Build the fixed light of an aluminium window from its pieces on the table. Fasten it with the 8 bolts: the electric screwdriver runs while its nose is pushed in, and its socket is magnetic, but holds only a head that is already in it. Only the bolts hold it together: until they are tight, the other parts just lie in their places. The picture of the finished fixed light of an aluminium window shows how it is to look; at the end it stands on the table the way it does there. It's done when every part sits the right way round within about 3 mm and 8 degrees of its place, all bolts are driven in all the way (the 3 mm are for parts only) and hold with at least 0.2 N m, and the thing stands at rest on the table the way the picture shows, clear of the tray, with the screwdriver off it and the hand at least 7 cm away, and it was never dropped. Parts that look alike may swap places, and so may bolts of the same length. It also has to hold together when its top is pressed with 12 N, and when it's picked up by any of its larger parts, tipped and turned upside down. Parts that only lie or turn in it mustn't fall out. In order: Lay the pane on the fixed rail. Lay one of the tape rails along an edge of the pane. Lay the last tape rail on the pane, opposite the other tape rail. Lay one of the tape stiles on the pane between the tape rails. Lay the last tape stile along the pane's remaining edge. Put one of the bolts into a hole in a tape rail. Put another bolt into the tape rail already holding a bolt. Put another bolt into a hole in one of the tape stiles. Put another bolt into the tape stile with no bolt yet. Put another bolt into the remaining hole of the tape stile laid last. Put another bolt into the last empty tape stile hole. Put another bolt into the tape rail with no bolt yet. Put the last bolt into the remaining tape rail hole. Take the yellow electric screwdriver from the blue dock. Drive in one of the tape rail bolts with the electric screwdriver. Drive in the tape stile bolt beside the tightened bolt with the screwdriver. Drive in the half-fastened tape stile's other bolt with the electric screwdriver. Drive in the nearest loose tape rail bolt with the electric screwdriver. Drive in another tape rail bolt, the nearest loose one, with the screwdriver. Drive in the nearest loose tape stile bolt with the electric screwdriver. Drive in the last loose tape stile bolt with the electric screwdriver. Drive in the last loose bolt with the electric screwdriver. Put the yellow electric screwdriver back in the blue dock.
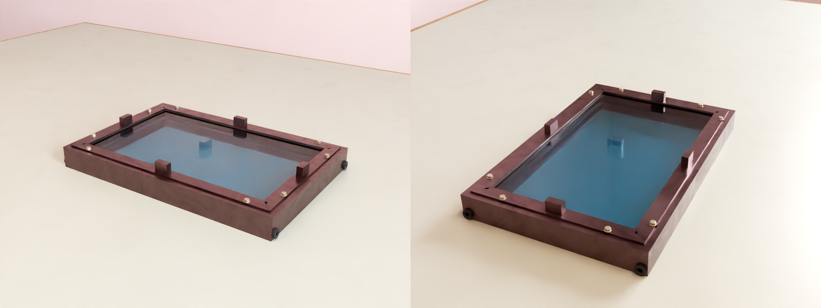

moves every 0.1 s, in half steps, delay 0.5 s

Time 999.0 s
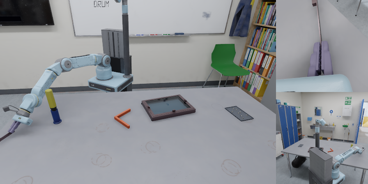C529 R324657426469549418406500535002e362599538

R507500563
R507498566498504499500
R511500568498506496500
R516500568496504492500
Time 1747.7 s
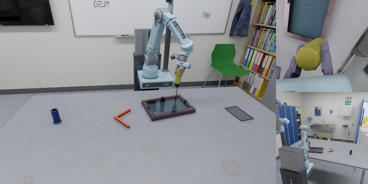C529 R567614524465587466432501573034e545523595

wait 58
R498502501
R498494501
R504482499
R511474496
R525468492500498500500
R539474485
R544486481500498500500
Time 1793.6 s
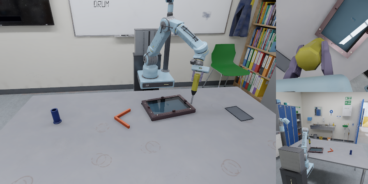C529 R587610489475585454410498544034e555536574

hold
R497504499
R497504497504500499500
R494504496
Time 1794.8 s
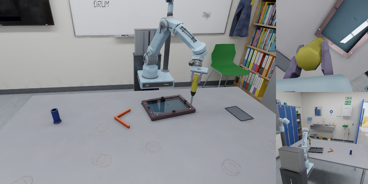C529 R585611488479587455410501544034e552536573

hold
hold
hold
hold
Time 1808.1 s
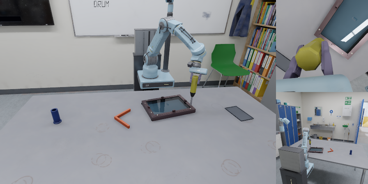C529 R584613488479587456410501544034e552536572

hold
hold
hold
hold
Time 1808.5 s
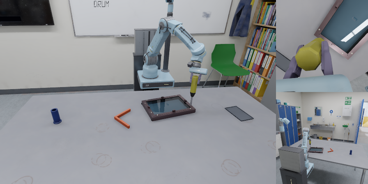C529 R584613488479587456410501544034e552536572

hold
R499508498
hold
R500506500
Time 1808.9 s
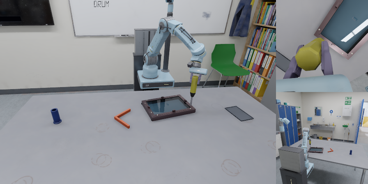C529 R584613488479587456410501544034e552536572

hold
hold
hold
hold
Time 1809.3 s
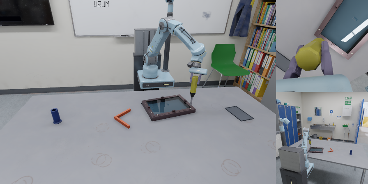C529 R584614488479587456410501544034e552536572

hold
R499508498
hold
hold
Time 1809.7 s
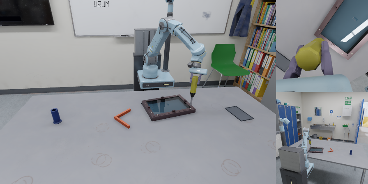C529 R584614488479587456410501544034e552536572

R500506500
hold
hold
hold
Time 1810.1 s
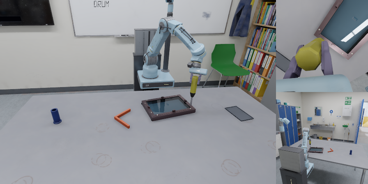C529 R584614488479587456410501544034e552536572

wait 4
Re512502502
hold
R500506500
hold
hold
hold
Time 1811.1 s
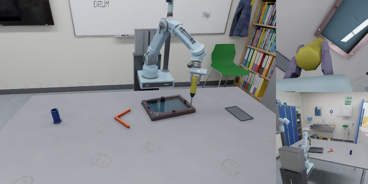C529 R584614488479587456410501544034e553536572

hold
hold
hold
hold
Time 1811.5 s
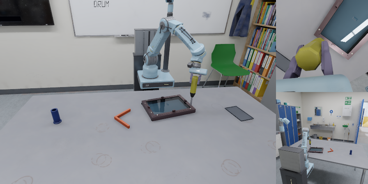C529 R584614488479587456410501544034e554536573

hold
hold
hold
hold
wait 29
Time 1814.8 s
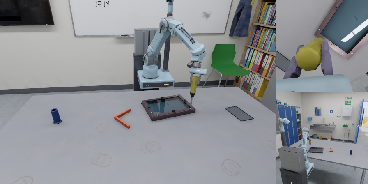C529 R584614488479587456410501544034e554536573

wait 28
R500500500
R499490498
R498480494
R496472491
R492468480498502501500
R495478470
R494490468500502500500
R493492477
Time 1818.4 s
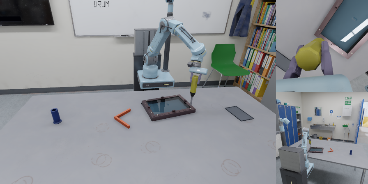C529 R584612487479588457410500544034e553536572

hold
R499498496
hold
R500496500499502498500
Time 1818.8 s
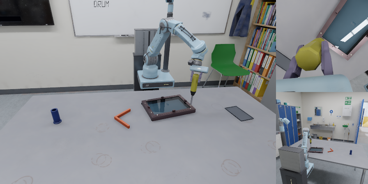C529 R582608482478588457411500545034e553538570

hold
hold
hold
hold
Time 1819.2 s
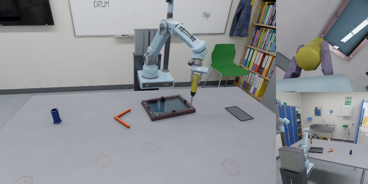C529 R582608480478588457411500545034e553539569

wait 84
R503498497501500502500
R506500489503500503500
R507502480509500505500
R508502476511500506500
R508502476511500506500
R508502476509500507500
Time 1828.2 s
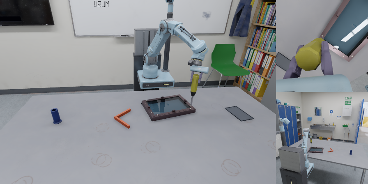C529 R582607480478588457411500546034e553539569

R505504481507500506500
R502506488
R499504496
R500502500
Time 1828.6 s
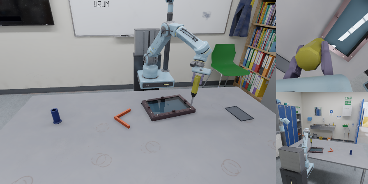C529 R583608476474589463411493546034e557546562

hold
R501498502
R500498500502500499500
hold
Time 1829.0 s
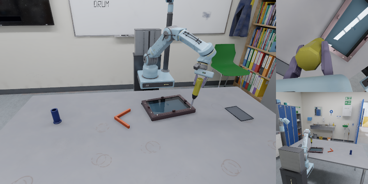C529 R584610472471590467412488545034e559550559

hold
hold
hold
hold
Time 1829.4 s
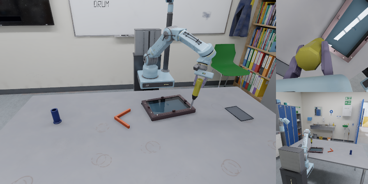C529 R584610472471590467412488545034e559550558

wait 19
R499500503
R499504503
R500504500
R500504500
R499504503
hold
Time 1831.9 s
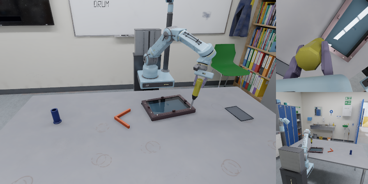C529 R584610472471590468412488545034e559550558

R498504501
R498504501500500500500
R496504506497500499500
R491502510494500496500
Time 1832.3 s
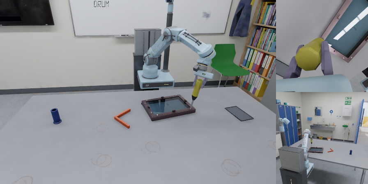C529 R584611472471590467412488545034e559550558

R489502515491500495500
R488500518491500495500
R490502517491500495500
R491502514494500496500
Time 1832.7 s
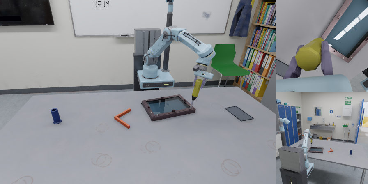C529 R584612473472590466412490546034e558549559

R494502511497500497500
R496500506497500499500
hold
R500498500
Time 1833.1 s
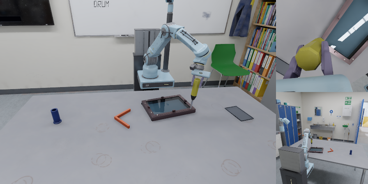C529 R582611476476588460411497546034e554543564

hold
hold
hold
hold
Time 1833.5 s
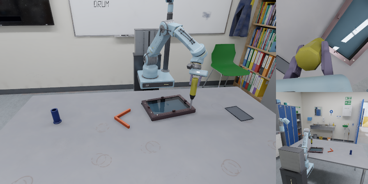C529 R580612478478587457411501546034e553541566

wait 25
R499502503
R499506503
R499510503
R500510500
R500508500
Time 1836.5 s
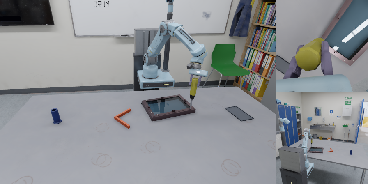C529 R580612477478588457411501546034e553541566

R500508500
R498510501
hold
R500508500
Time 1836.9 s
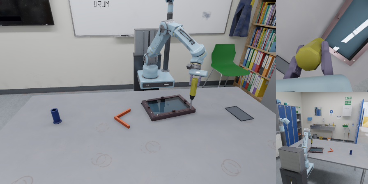C529 R580612478478587457411501546034e553541566

R500508500
R500510500
hold
hold
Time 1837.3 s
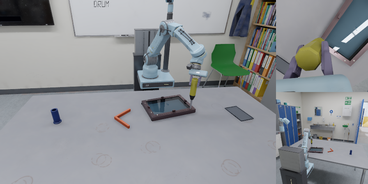C529 R580613478479587456411501546034e553541566

hold
R500510500
hold
hold
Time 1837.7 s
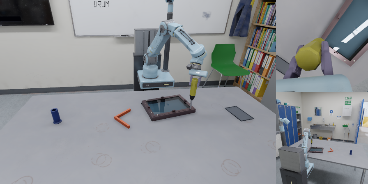C529 R580613478478587456411501546034e553541566

hold
hold
R498510501
hold
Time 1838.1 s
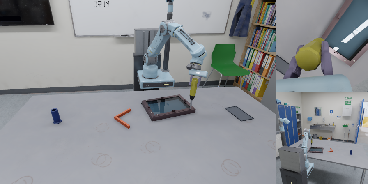C529 R580613478478587456411501546034e553541566

hold
R500510500
hold
hold
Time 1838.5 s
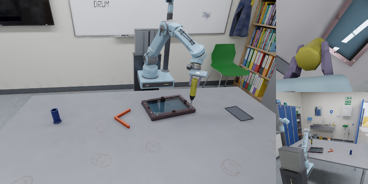C529 R580613478478587456411501546034e553541566

hold
hold
hold
R500510500
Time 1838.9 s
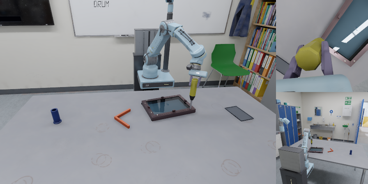C529 R580613478478587456411501546034e553541566

hold
hold
R498510501
hold
